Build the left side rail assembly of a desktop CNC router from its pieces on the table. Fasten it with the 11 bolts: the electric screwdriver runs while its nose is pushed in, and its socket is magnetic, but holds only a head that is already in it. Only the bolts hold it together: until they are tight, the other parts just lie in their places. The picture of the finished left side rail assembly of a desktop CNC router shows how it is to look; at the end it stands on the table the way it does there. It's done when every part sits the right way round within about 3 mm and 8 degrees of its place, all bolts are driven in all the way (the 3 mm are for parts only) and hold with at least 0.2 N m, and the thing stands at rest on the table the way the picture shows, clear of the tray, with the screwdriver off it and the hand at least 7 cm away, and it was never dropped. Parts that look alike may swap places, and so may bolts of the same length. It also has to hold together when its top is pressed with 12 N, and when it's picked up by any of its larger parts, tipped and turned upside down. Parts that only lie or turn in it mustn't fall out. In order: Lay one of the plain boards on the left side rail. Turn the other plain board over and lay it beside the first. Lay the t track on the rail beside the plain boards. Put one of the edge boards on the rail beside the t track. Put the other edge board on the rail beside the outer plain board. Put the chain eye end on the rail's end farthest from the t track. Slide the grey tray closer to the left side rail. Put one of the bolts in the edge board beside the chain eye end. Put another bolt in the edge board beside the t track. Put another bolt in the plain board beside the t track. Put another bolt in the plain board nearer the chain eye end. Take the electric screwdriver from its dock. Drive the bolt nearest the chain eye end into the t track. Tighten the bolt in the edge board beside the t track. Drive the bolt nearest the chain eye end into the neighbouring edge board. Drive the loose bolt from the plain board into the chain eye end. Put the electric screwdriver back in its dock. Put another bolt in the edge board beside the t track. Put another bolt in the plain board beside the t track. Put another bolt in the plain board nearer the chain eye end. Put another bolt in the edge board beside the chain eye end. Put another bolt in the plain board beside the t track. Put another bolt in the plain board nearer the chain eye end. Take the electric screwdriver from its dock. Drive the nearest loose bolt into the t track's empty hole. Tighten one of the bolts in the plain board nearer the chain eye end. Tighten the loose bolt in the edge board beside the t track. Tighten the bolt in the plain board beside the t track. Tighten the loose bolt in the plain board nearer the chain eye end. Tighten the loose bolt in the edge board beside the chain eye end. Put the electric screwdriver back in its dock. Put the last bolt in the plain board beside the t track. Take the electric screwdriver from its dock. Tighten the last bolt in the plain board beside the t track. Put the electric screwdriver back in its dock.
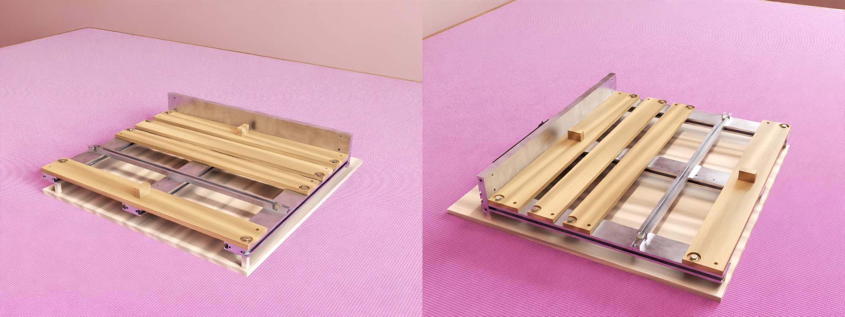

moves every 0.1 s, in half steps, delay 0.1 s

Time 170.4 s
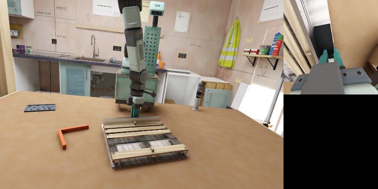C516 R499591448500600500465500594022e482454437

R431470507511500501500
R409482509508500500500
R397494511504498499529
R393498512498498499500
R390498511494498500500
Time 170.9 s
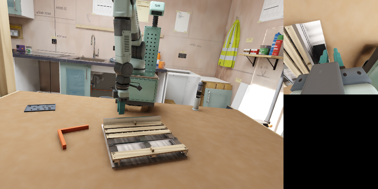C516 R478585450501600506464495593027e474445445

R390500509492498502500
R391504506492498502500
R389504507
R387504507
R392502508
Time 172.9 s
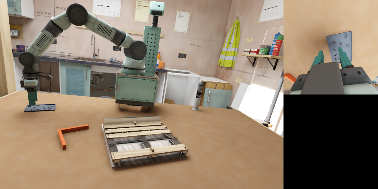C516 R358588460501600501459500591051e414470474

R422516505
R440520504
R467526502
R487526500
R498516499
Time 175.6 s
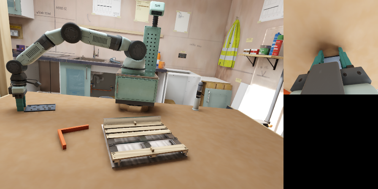C516 R343599461501600500457500590051e405491478

R507500504
R500500500
hold
hold
hold
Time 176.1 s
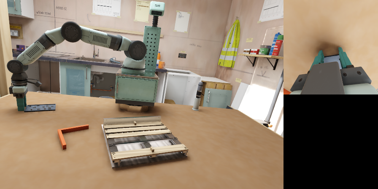C516 R344599461501600500457500590051e405490478

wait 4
R501502502
R502502501
R507502502499500502500
R511500503
R517500507499498498500
R522502510
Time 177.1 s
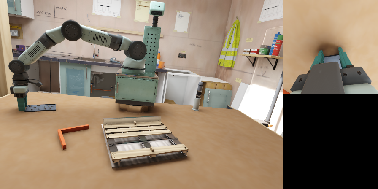C516 R345599462499600499457500590051e406488478

R525504513
R527504515
R532504517
R537502518
R537502520
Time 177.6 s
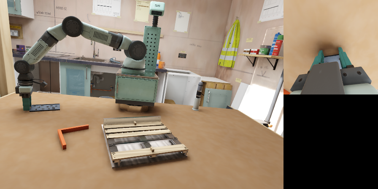C516 R350599464499600499457501590051e407483479

R539502519
R539504519
R541504519
R544506520
R543504518
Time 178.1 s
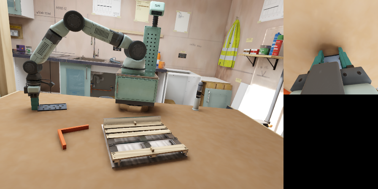C516 R358599468499600499457501590051e408477480

R543504518
R544504520
R539502519
R539504519
R536502516
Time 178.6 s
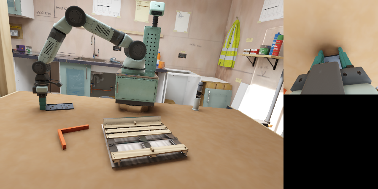C516 R367599472498600499456501590051e409471482

R534500517
R532502515
R529502514
R524502511
R519502507
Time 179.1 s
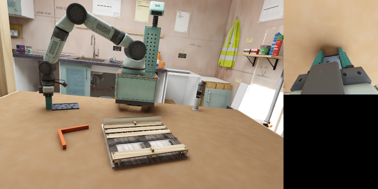C516 R373599475499600499456501590051e410468484

R514502506
R512502505
R507500502
R500498500
R498490499
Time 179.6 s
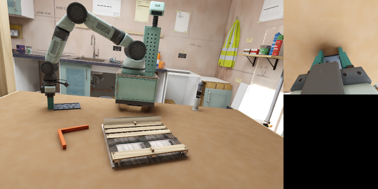C516 R375599476500600499456501590051e411467484

R498480501
R500480500
hold
hold
hold
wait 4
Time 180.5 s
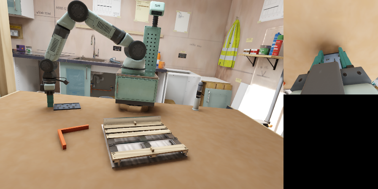C516 R375596476500600499457501590051e412465484

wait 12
R500496500
R501482502500504500500
R504468505501510502500
R506470513501524502500
R506480521499538502461
R509490529499548504500
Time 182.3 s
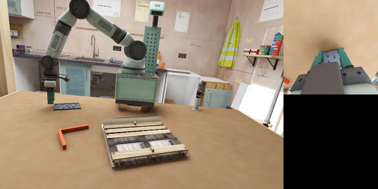C516 R376591477499600499465500594051e414460484

R512500532499552504500
R514506533499554504500
R514508533502554506500
R514508533502554506500
R512510534501552504500
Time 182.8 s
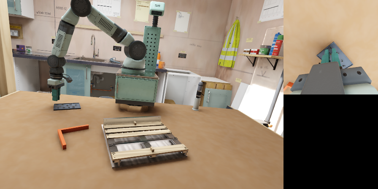C516 R379590486495600500512500599012e416457485

R512510532501548504500
R513510529503546503500
R511508524503538503500
R508508519501530502500
R505510515501522502500
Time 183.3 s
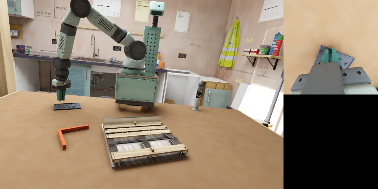C516 R382593494492600505553500585012e415458484

R504510511501514502500
hold
R502502499500502500500
hold
R500500500
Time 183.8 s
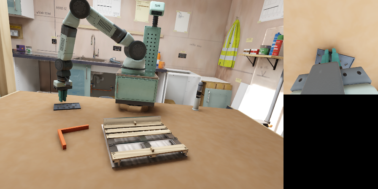C516 R383595496492599506563500578012e414459485

hold
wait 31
R500490500502498501500
R499476498506492505500
R496472495508482512500
R491480490512472519500
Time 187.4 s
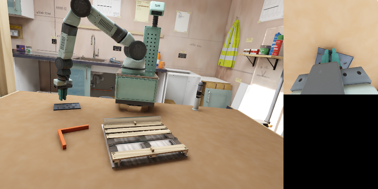C516 R383591496489599508560500580012e416458483

R490488488516466526500
R488494487516462531500
R487496485514458533500
R489498485512458534500
R488498483509458535500
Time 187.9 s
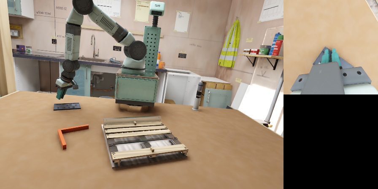C516 R380589492459591512529500596012e419455482

R487498479505458536500
R489500478502460535500
R492502480500464534500
R492504481499468530500
R493504483497472524500
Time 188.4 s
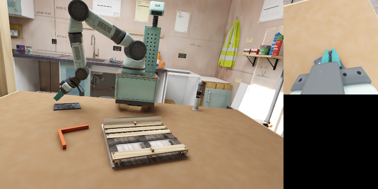C516 R377589487432573495492500600012e413464483

R496510489497480518500
R500516494497488511500
R499512496499494504500
hold
R500500500
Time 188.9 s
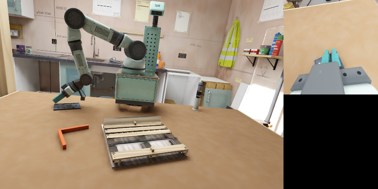C516 R376592484425565484479500598012e408474482

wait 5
R500504500
R500510500501500502500
R500516500
R498518501
R501514502
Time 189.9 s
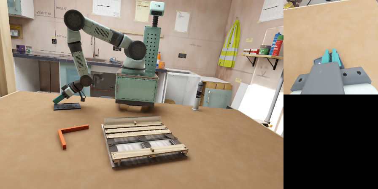C516 R376594484425564484479500598012e408476482

R501508502
hold
hold
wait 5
R500502500
hold
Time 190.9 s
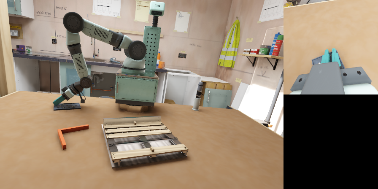C516 R376596485425564484479500598012e407478482

R500502500
hold
R500502500
R500502500
R500502500
hold
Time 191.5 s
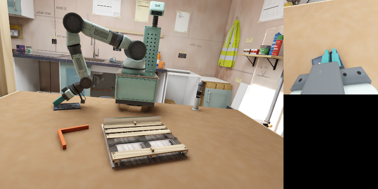C516 R376596485425564484479500598012e407479482

R500502500
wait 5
Re515506462
R500502500500500500489
hold
hold
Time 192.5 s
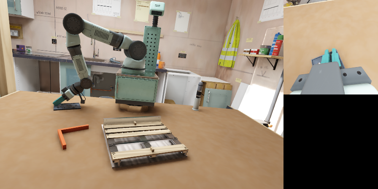C516 R376597485425564484479500598012e409480477

hold
hold
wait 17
R500498500
R500482500
R503462495499498498500
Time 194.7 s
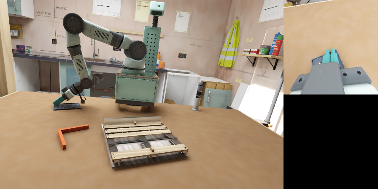C516 R376596485425564484479500598006e409480477

R511446474501490496500
R520442448502480493500
R532452421505468488500
R542470405506460486500
R547482395507456483500
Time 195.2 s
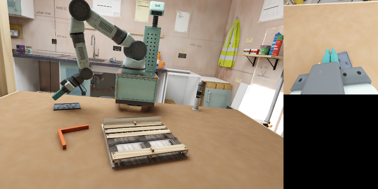C516 R382583472433569473462500592006e417464475

R551490392509456483500
R548496391510456484500
R547498394510454486500
R552502396513454488500
R555504401513454488500
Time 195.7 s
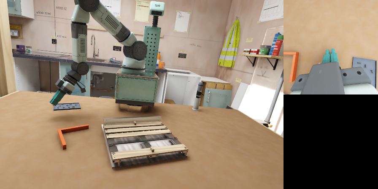C516 R395581443459580457428499569006e427454469

R563506405514454490500
R570504409515452489500
R577504418518452490500
R581504423519452492500
R587504429517452495500
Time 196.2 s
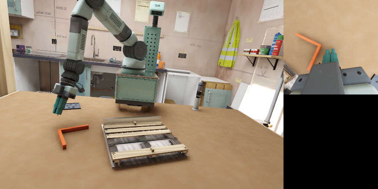C516 R413583419486590458405499532006e434452463

R591504436518452497500
R594504446518454499500
R596502452518454499500
R599500455517456501500
R599498461516456504500
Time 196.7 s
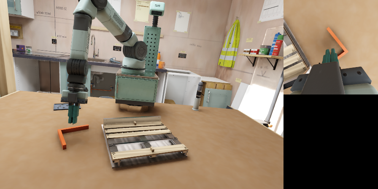C516 R438583404503596472401499488006e438453457

R603498466516456504500
R604500472516456504500
R607502480517456507500
R605502489517454509500
R604502497516452510500
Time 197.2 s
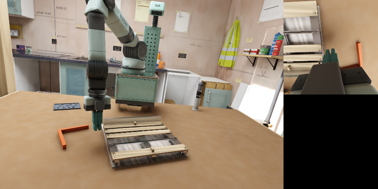C516 R466583397506599489414499449006e450456447

R607502507514450512500
R600502519515450514500
R597500531513450515500
R591498543511452515500
R588498555510452518500
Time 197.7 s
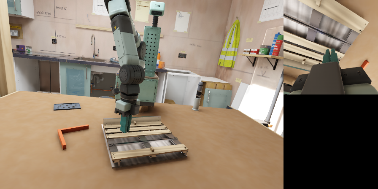C516 R494584401495600503446499416006e469457438

R581500561508452519500e586490494
R577498566507454517500
R572496572505456517500
R569498575503456518500
R572500576501456518500
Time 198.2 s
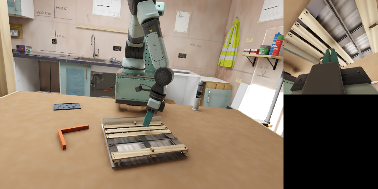C516 R515583419476597502488499401006e494454437

R568502571501458516500
R567506567500460515500
R558510560498464513500
R551512551497470511500
R542514541499476509500
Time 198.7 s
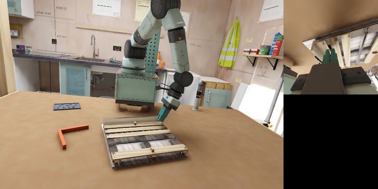C516 R532584437464593490525499403006e520454443

R524520524500486506500
R512522511499494502500
R503514503
hold
R500500500
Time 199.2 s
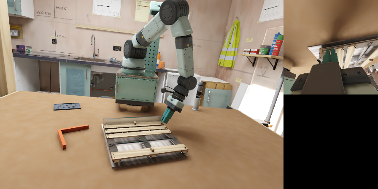C516 R537589442462591486534499406006e530459446

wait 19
R501502502
R501506504e500508494
R501508504
hold
hold
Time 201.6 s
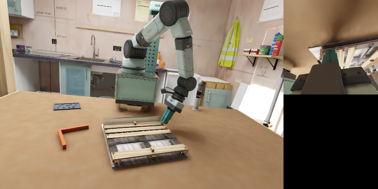C516 R537590442462591486534499406006e530460445

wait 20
R500498500
hold
R500500500
hold
hold
hold
hold
R498498501
hold
R500500500
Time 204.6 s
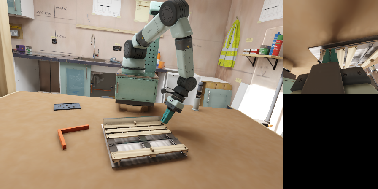C516 R537589442462591486534499406006e530460445

hold
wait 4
Re538486534
hold
R504502499
hold
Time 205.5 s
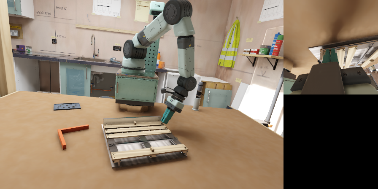C516 R537589442462591486534499406006e535458450

R502502499
hold
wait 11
R500498500
hold
R500500500
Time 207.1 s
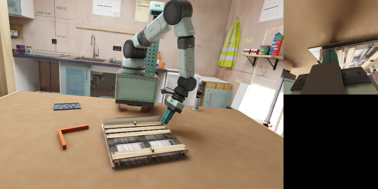C516 R537590442462591486534499406006e535458449

hold
R500500500
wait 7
Re524494522
hold
hold
hold
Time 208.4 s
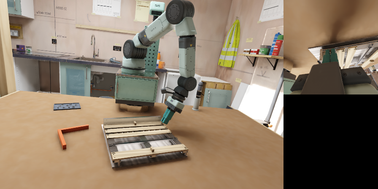C516 R538590442462591486534499406006e538457452

R498500501
hold
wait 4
R499500498501504498500
R499500498501508496500
R499500498501506496500
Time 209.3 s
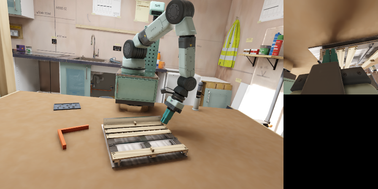C516 R537590442462592486533500405006e537457452

hold
R500500500
hold
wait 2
R500500500500498500500
R501500502500494500500
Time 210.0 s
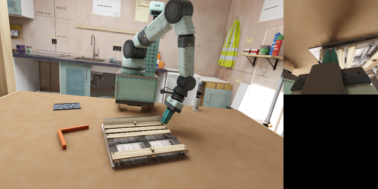C516 R537590442463592488530499405006e536457451

R501500502500494500500
hold
hold
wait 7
R500498500
hold
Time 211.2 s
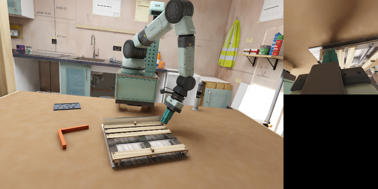C516 R537590442464592487533499406006e537457452

R500500500
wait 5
R500498500
hold
R500500500
hold
hold
hold
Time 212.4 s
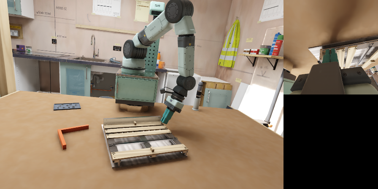C516 R537590442464592487533499406006e537457452

hold
Re518496518
R500500500501500502500
R500502500499498504500
R498504501499498504500
hold
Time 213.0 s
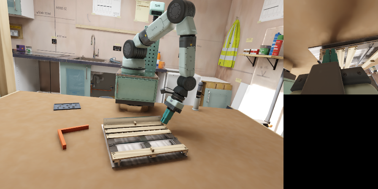C516 R537590442462592486534500406006e539457454

R500500500
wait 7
R500498500
hold
R500500500
hold
hold
hold
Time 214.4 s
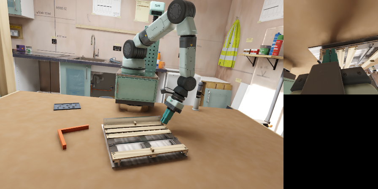C516 R537590442462591486534500406006e540457454

hold
R500498500
hold
R500500500
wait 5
Re514498512
hold
R501500502
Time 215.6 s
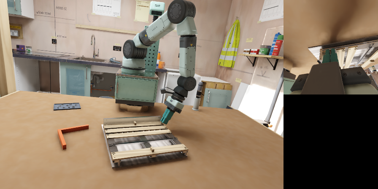C516 R537590442462591486534500406006e541457455

hold
R501502502
hold
hold
hold
